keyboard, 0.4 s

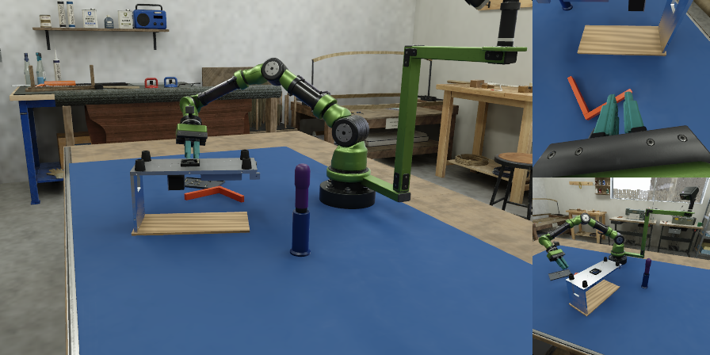R -228 362 1475, 11 69 -71, -96 -11 -26, 14. Camera 473, 0 27 96, 100 -1 0

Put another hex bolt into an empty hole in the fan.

> d20 f31 w48 k9 e12 l5
